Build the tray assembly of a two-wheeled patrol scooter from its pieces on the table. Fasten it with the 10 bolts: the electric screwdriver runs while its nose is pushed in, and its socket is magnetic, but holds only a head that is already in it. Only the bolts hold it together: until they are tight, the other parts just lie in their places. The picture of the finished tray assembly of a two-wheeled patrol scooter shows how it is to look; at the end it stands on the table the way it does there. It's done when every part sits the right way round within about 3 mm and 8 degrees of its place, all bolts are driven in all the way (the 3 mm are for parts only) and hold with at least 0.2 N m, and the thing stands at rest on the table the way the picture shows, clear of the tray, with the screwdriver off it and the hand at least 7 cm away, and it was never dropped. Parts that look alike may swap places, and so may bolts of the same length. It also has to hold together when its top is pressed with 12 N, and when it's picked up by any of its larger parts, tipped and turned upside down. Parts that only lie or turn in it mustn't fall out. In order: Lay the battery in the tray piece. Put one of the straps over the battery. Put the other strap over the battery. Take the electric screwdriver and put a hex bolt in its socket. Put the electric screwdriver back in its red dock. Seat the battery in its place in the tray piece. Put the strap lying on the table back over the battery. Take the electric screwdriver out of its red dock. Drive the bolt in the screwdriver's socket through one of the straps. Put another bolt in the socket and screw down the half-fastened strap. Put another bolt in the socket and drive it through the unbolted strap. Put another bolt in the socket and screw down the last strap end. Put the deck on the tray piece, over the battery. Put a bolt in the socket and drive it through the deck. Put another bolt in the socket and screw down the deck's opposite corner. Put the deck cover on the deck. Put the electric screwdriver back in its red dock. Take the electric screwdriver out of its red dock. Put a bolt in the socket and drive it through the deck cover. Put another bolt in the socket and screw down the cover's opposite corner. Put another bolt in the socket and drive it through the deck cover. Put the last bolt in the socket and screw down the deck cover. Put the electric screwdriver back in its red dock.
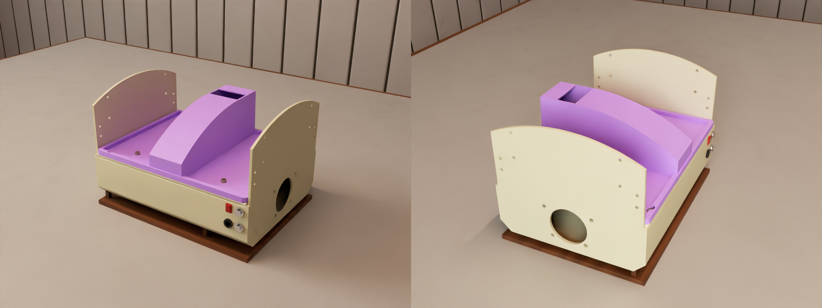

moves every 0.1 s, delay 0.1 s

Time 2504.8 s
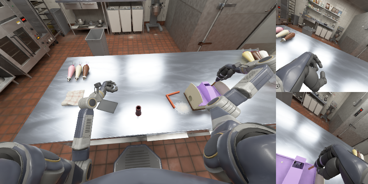C554 R648619369496600507510494599027t514526624i524568625m505568625r490543556l478542551e595598295 L463630355576549543549500413004t517467607i518440608m506456574r490459566l478461559e436635237

hold
R499497498
R499497498
R499494498 L499496498
R499488499e502490498 L499490499e498490500
R499481499e502481498 L499483499e499480500
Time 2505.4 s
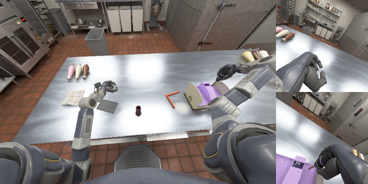C554 R649619369496600507510494599027t514526624i524568625m505568625r490543556l478542551e596597295 L463629355576549542549500413004t517467607i518440608m506456574r490459566l478461559e436634237

R499475498e500475500 L499477498e500475500
R498472498e500472500 L499473498e499472500
R498468499e500468500 L499470499e499468500
R499466499e499465500 L498468499e499464499
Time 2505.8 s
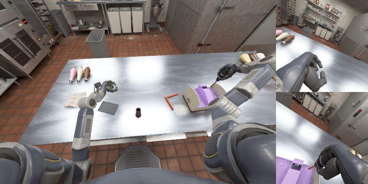C554 R649618369496600507510494599027t514526624i524568625m505568625r490543556l478542551e596596295 L463628355576549543549500413004t517467607i518440608m506457574r490459566l478461559e436634237

R498466499e499463499 L499468499e500460498
R498468498e498463497 L499470499e501457496
R499472498e498465496 L499473499e502456495
R499477498e497468495 L499478499e502458494
